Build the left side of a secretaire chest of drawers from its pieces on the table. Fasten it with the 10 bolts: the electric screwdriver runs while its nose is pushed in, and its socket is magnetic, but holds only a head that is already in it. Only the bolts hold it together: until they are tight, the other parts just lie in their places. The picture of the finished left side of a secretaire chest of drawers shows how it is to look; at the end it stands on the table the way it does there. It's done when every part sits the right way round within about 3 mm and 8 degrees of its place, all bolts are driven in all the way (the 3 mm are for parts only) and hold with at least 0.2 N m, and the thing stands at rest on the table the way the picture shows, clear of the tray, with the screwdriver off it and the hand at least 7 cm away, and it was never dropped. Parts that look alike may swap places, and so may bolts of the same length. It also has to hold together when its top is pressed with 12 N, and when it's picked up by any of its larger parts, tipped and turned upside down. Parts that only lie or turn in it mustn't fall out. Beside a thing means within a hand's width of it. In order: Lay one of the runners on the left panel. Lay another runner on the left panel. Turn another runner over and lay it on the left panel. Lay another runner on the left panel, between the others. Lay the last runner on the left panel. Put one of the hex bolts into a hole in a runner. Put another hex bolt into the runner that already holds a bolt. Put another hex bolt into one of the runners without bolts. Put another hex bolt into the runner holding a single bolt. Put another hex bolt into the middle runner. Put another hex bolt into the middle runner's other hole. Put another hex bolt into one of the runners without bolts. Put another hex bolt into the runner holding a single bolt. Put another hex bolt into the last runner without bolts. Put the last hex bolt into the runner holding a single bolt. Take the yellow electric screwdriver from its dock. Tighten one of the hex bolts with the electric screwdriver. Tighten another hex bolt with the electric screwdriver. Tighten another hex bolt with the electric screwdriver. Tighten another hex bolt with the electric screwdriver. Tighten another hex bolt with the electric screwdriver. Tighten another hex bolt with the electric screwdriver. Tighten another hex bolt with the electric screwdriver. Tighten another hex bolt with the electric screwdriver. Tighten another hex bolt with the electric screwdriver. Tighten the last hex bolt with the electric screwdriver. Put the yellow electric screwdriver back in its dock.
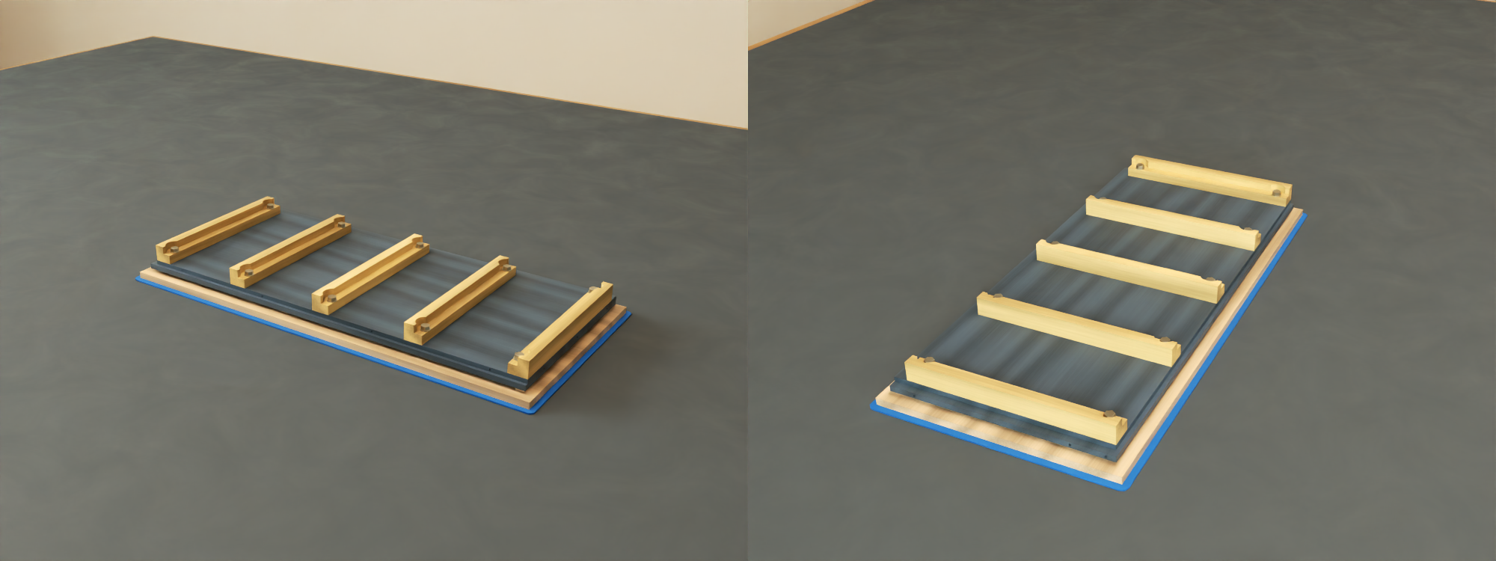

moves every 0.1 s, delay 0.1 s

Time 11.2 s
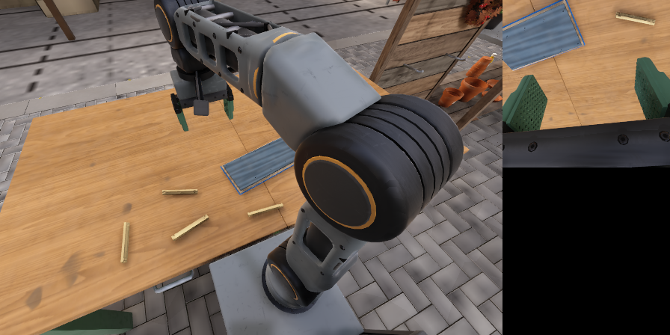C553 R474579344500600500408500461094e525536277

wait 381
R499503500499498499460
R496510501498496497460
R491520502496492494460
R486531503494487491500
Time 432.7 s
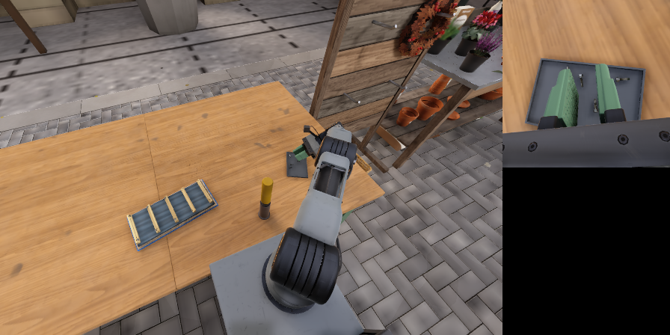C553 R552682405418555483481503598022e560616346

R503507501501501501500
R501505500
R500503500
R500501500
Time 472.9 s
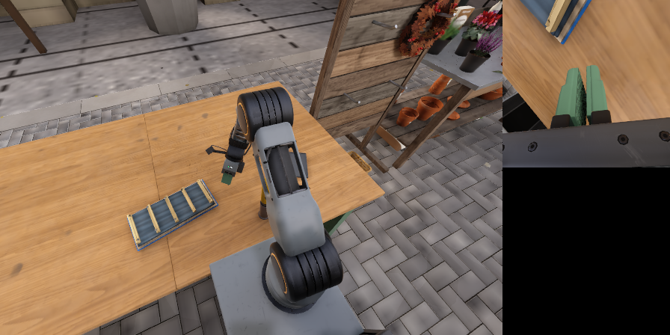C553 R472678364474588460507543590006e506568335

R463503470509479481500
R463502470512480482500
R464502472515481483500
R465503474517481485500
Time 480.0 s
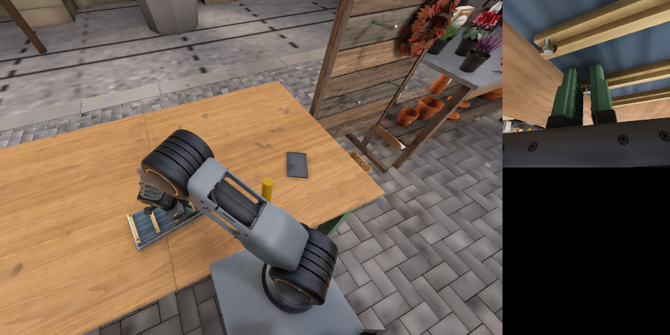C553 R439688338533594512462501593012e468574307

hold
hold
hold
hold
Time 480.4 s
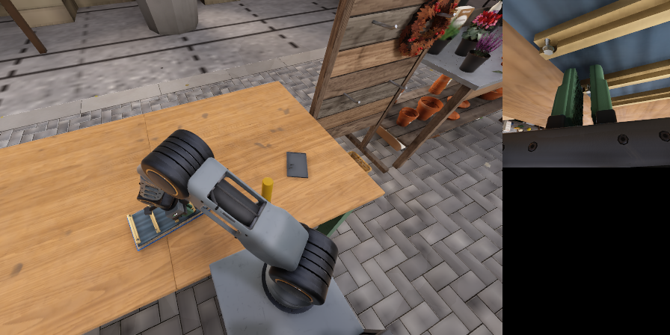C553 R439688338533594512462501593012e468574307

hold
hold
hold
hold
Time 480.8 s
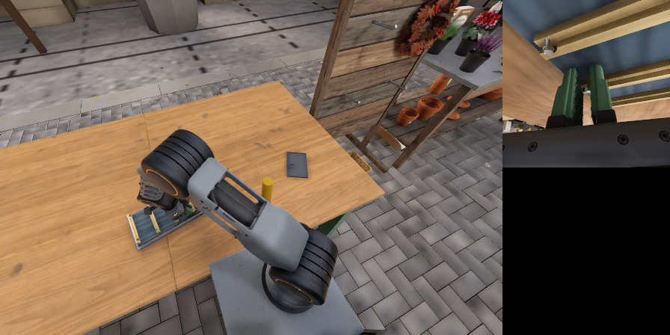C553 R439688338533594512462501593012e468574307

hold
hold
hold
hold
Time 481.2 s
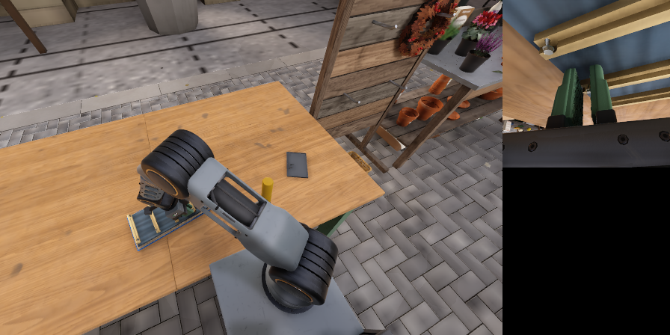C553 R439688338533594512462501593012e468574307

hold
hold
hold
hold
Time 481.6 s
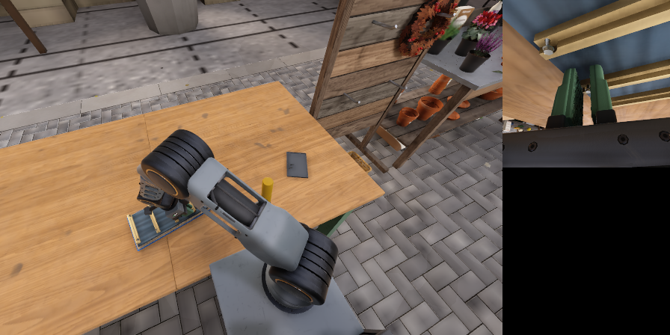C553 R439688338533594512462501593012e468574307

hold
hold
hold
hold
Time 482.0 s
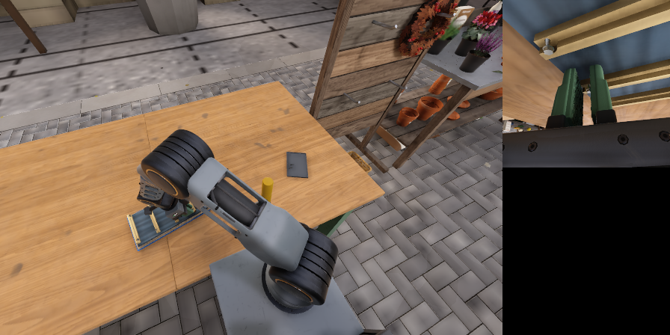C553 R439688338533594512462501593012e468574307

hold
hold
hold
hold
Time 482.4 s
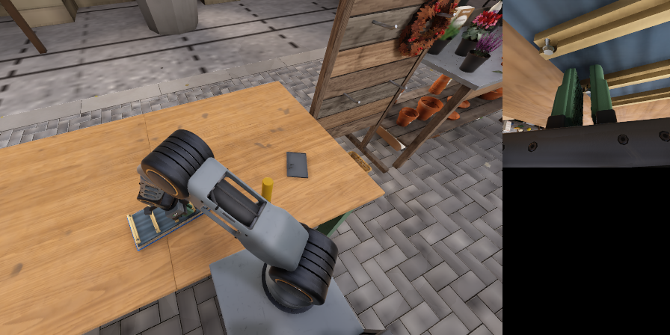C553 R439688338533594512462501593012e468574307

hold
hold
hold
hold
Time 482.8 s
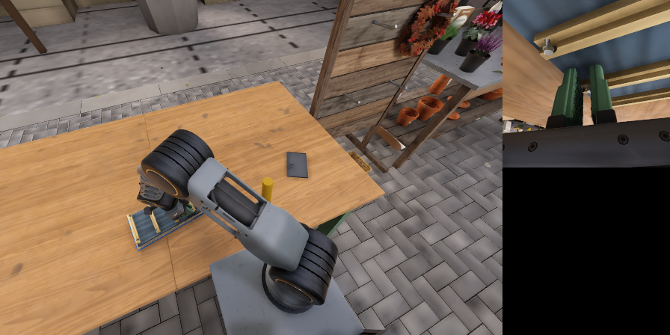C553 R439688338533594512462501593012e468574307

hold
hold
hold
hold
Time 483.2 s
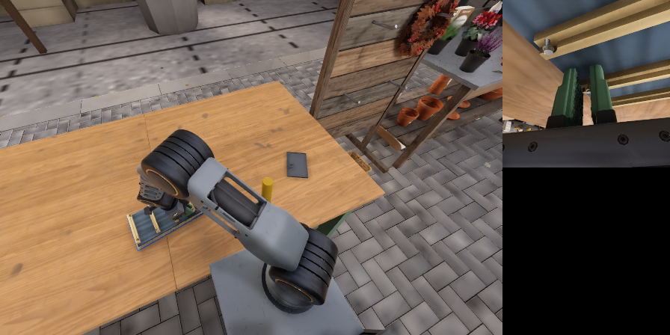C553 R439688338533594512462501593012e468574307

hold
hold
hold
hold
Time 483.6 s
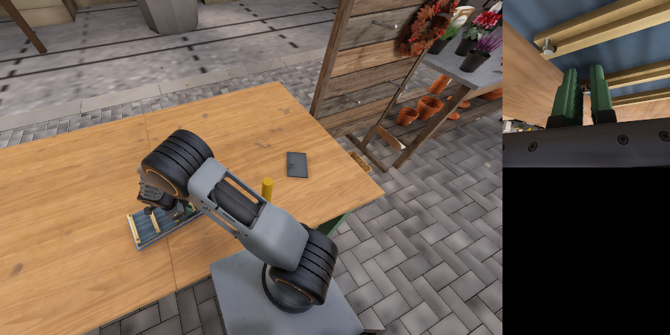C553 R439688338533594512462501593012e468574307

hold
hold
hold
hold
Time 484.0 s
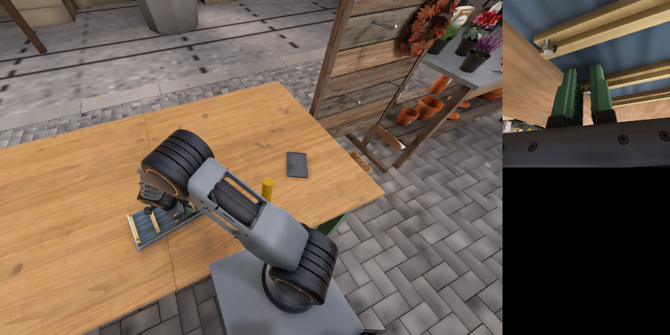C553 R439688338533594512462501593012e468574307

hold
hold
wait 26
R501496501
R503491503500500501510
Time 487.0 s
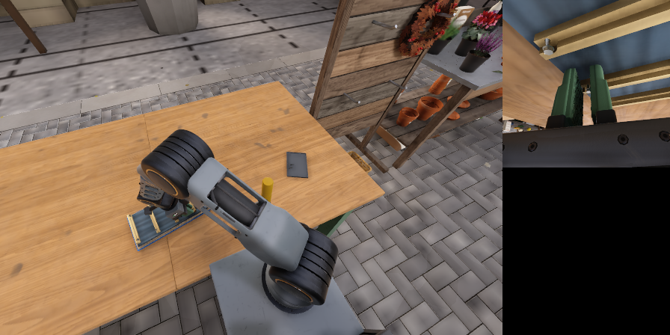C553 R439688338533594512462501593012e468574307

R510488509500500503500
R519488515499500504500
R529491523497500506500
R537495528497501507500
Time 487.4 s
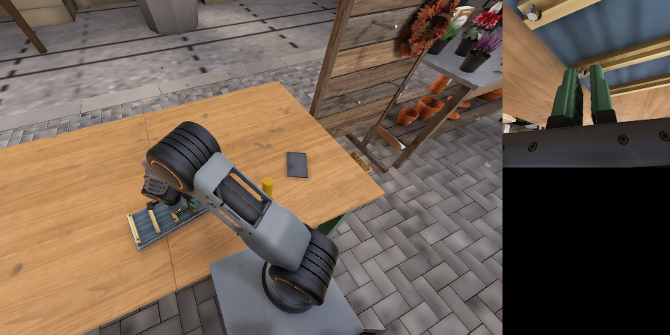C553 R443684342529595512462500593012e472569309

R542498532497501508500
R545500533497500509500
R545500532497500509500
R544500530497500508500
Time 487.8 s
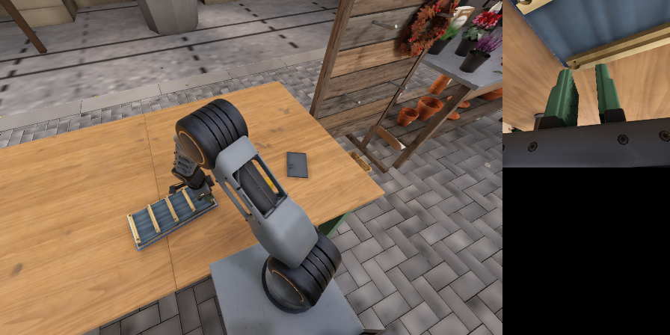C553 R460682355518598507463500593022e485564318

R544501529497500508500
R546501529497500508500
R547501528497500508500
R548501527497500508500
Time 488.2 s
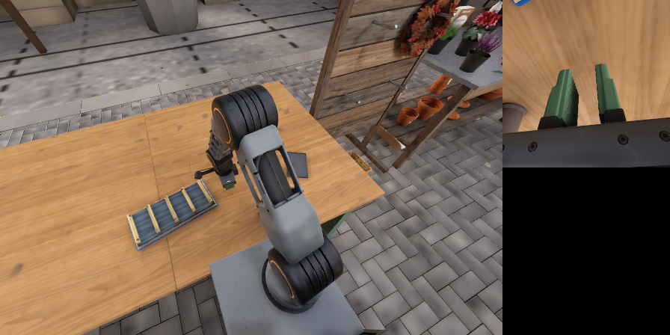C553 R479683367505600502463500593022e499562326

R548502525497500508500
R547502524497500508500
R548502522497500508500
R549502521497500508500
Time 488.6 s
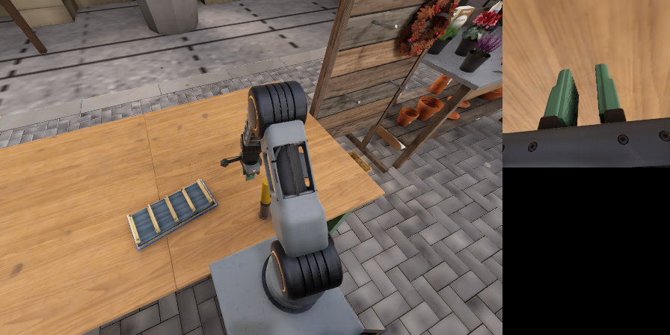C553 R499683379493600497464500593022e514564334

R550502520497500508500
R550501519497500508500
R551501518497500508500
R551501517497500508500
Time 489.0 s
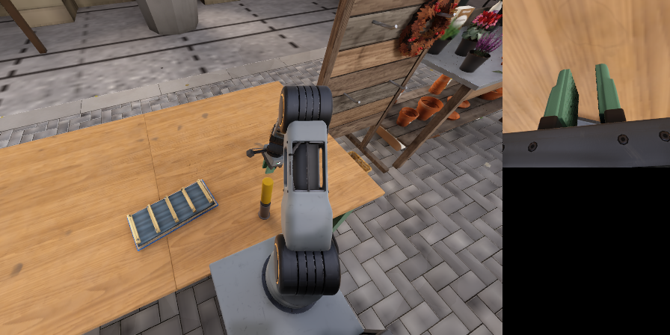C553 R520684387480598492464500593022e529569339

R545503515497500507500
R536505512498500505500
R523507508499500503500
R512509504
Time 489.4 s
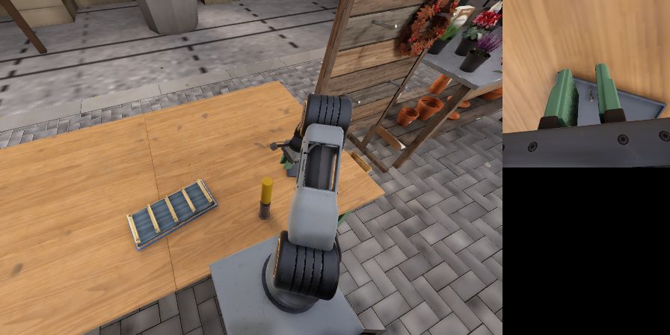C553 R539685394470595488464500593022e542577342

R504508501
R501506500500500500500
hold
hold
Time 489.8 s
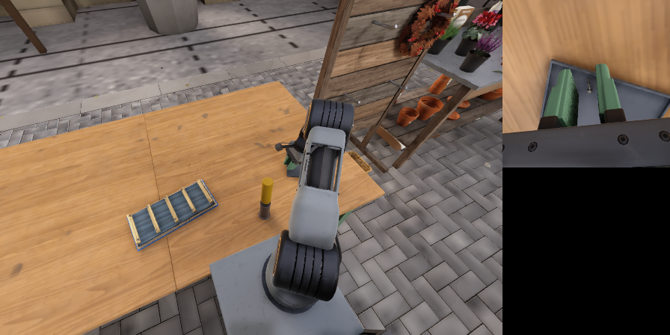C553 R542688395469594488464500593022e544580344

R500500500
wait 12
R500500500499500500497
R500500500499500501496
R500500500499500501508
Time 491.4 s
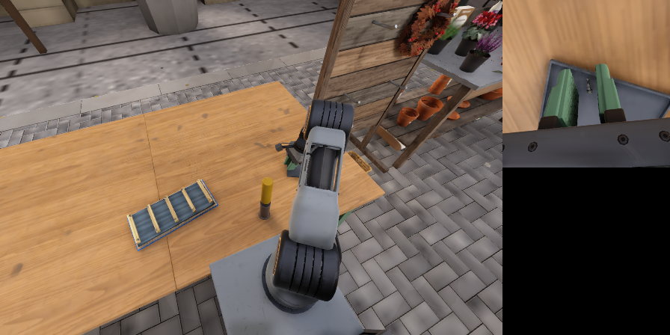C553 R543689395469594487464500593022e544581344

hold
R500501500500500500497
hold
R500503500
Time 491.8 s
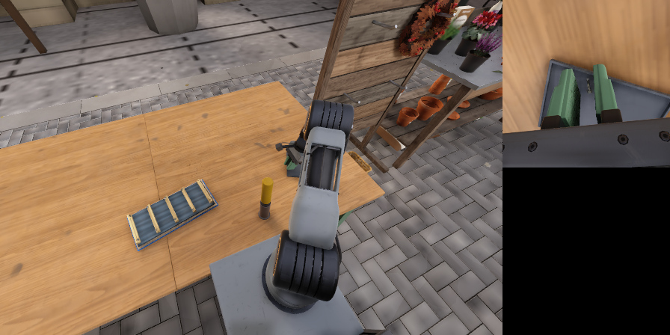C553 R543689395468594487464501593020e544581344

R500506499
R500507500500500500497
R500505500
R500503500
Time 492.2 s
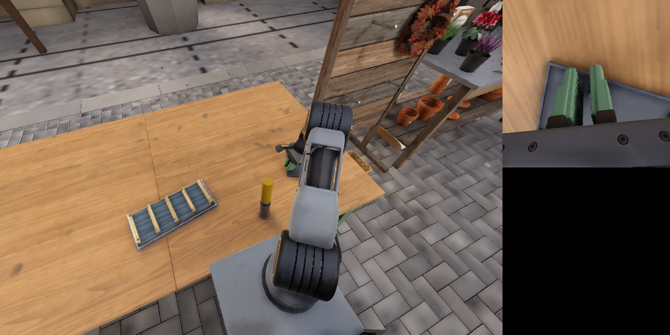C553 R543691395468594487464501593012e544583345

hold
R500500500500500500497
hold
R500500500500500500497
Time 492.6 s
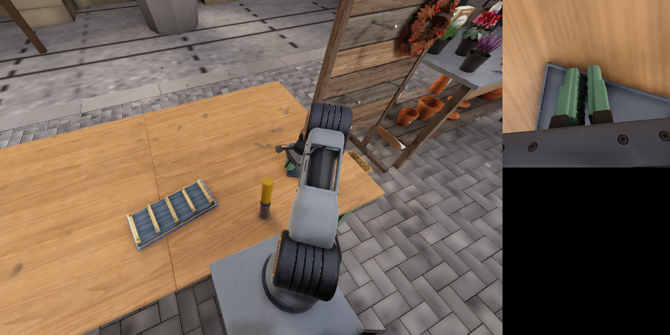C553 R543692395468594487464501593008e545583345

hold
hold
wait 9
R501500497
R503500493
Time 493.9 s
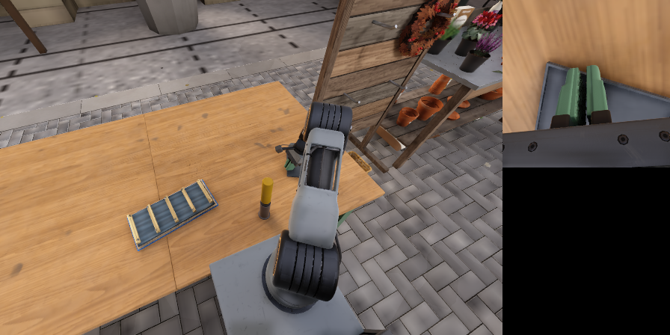C553 R543692395468594487464501593006e545583345

R504499491
R504499492
R502500495
R501500498500500500504
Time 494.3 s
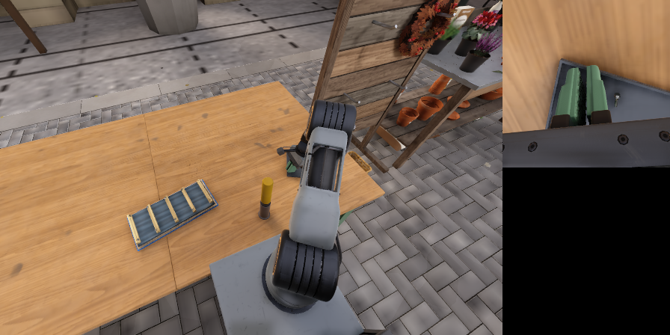C553 R544691391468594487464501593006e545581344

R500500500
hold
hold
hold
hold
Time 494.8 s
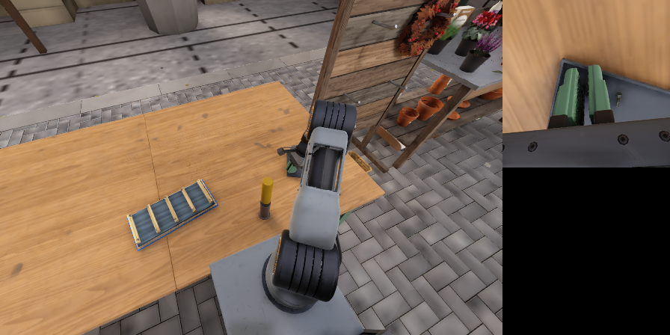C553 R544691391468594487464501593010e546581344

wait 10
R500499500
R500497500
R500495500499500502500
R500495500498500505512
R500495500497500509500
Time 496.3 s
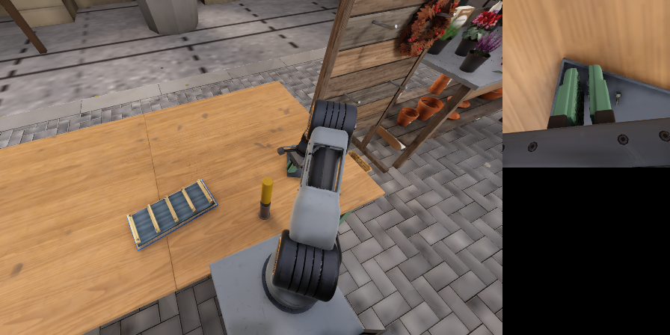C553 R544690391467593486464501593010e546581343

R501495500495500513500
R502496501493500517500
R502497501493500520500
R502497501492500521500
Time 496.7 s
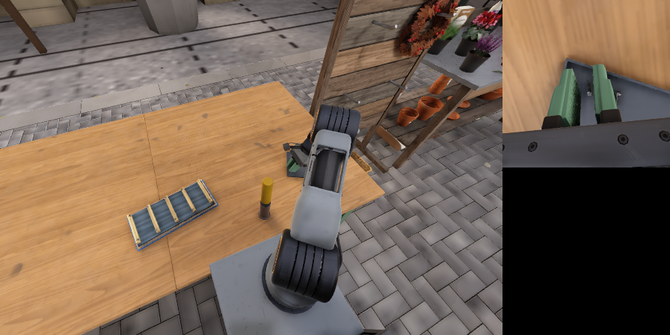C553 R544688391451585480464501593022e550586345

R502497501492500520500
R502497500493500519500
R502497500494500517500
R501497500495500513500
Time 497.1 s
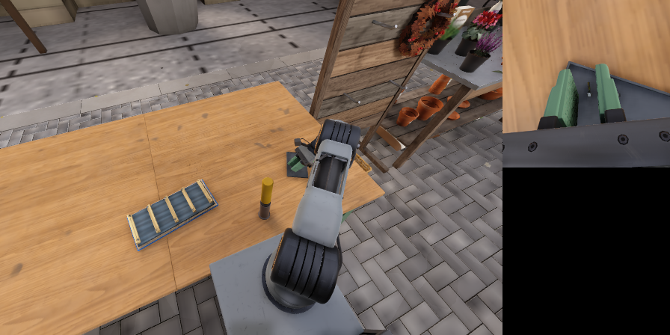C553 R545687392429564472464500593022e556599346

R501498500497500508500
hold
R500500500
hold
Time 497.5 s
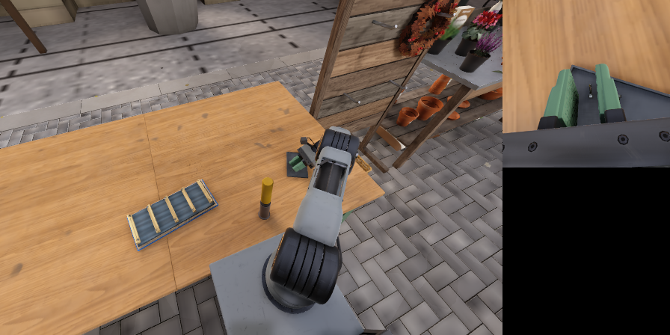C553 R546686392421553469463500593022e559607347

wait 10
R500501500
R500503500500501500500
R501505500499502500500
R501507500
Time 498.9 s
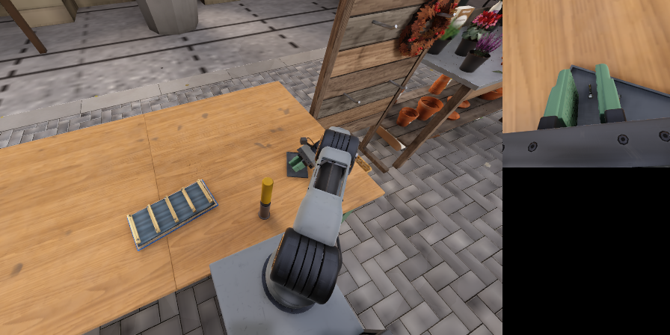C553 R546686392421553469464500593022e559607347

R500507500
R499505500
R500503501
hold
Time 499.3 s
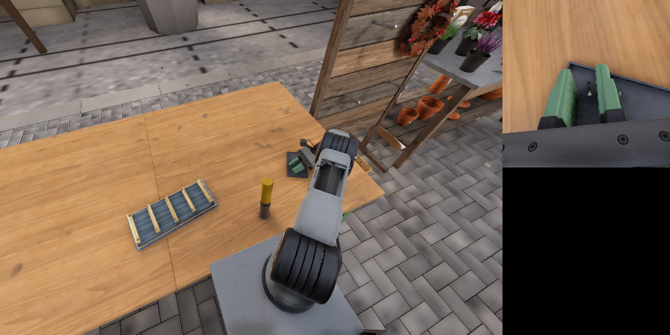C553 R546689392421553470465501594022e559609347

R500501500501500500478
hold
hold
hold
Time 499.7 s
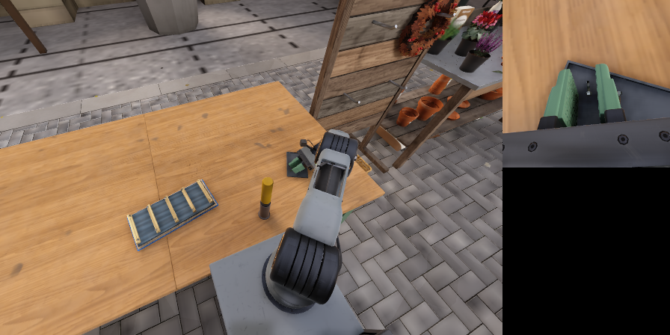C553 R546689392421553470465500594022e559610347

hold
hold
hold
hold
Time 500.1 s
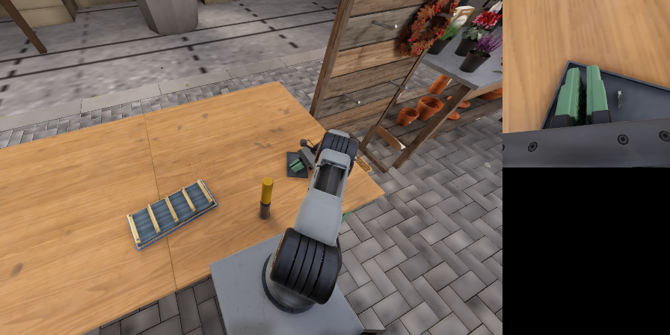C553 R546689392421553470465500594006e559610347

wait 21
R500500500
R499496500
R496491499500500499500
R488485497501500496500
R478483495503500493500
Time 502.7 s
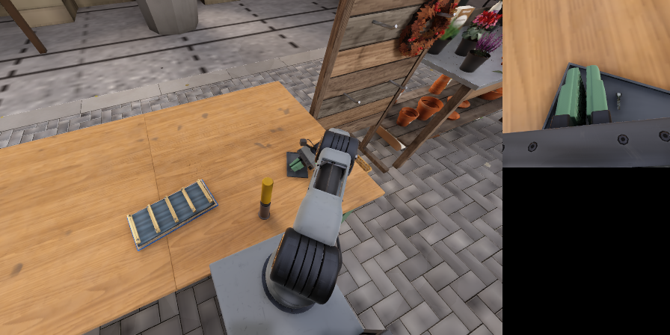C553 R545688392421553470465500594006e558607347

R466486492505499489500
R457491490505499486500
R451494489506499484500
R450495490507499483500
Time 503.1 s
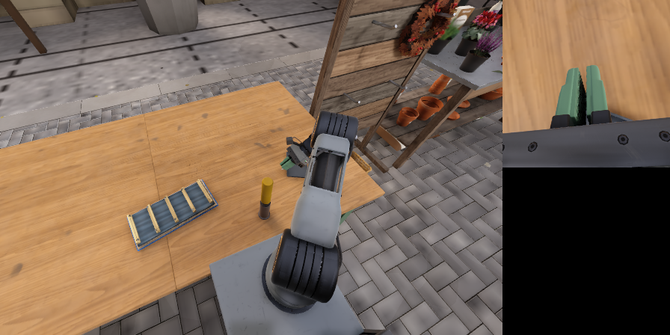C553 R532682389430566473464500593006e549588346

R451495492507500483500
R452496493506500484500
R453497492506499484500
R453497492507499484500
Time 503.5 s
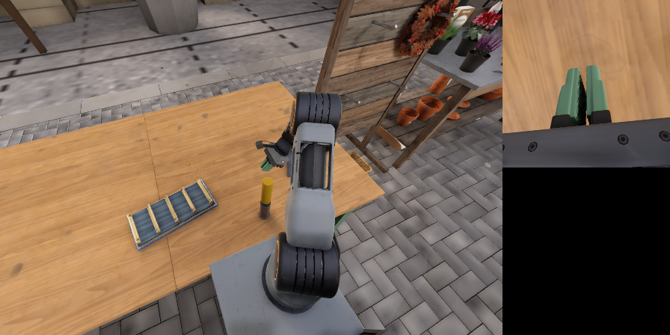C553 R511680385449584480464500593006e533573342

R453497492507499484500
R454497491506499484500
R454498492506500484500
R454498492506500484500
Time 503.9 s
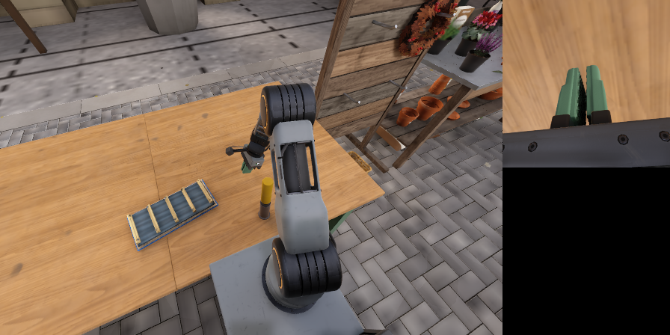C553 R491679381471595488462500593006e515565335

R454500492506499485500
R455501492506499485500
R455502492506500485500
R454502492507500485500
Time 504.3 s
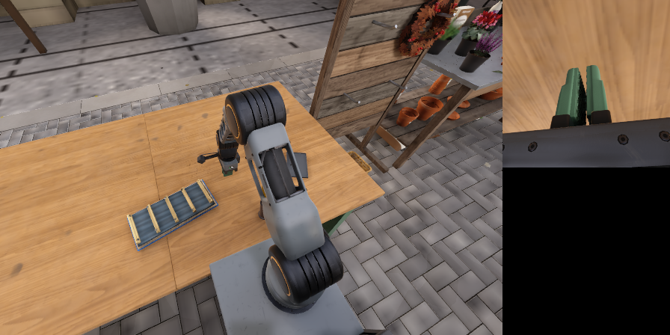C553 R472679377494600497461500592006e499565330

R451502492507500484500
R452503492507500484500
R456504492506500485500
R463506493505499488500
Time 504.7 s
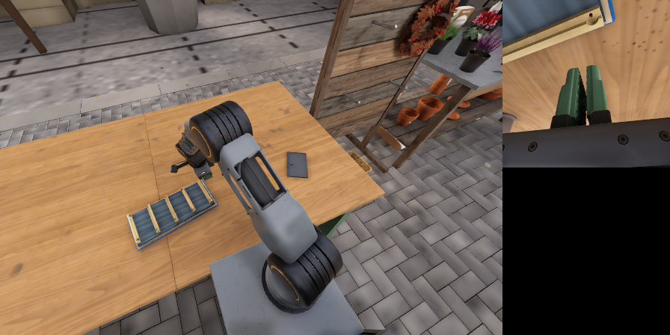C553 R451680374517598507460500592006e483572325

R473509496504499491500
R483510498503500495500
R492510499501500498500
R497508499
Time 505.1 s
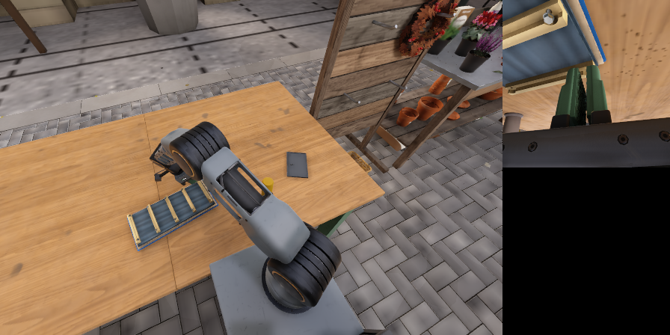C553 R439684372531594513460500592006e473582322

R500505499
R500502500
R500501500
hold
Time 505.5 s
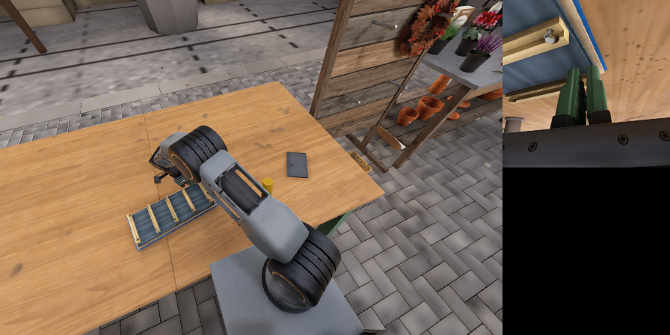C553 R438686371531594513460500592006e472585322

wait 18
R501500500
hold
hold
hold
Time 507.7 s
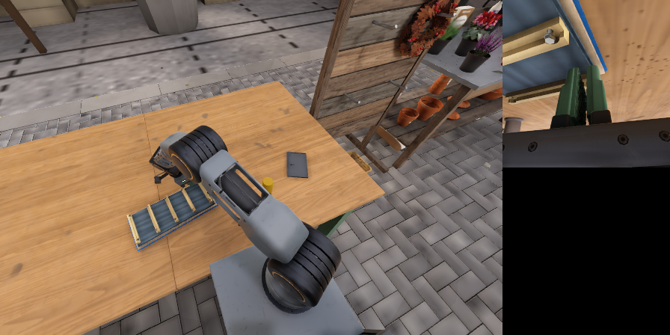C553 R439686371531594513460500592006e472585322

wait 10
R500502500
R500503500
R500504500
R500503500
hold
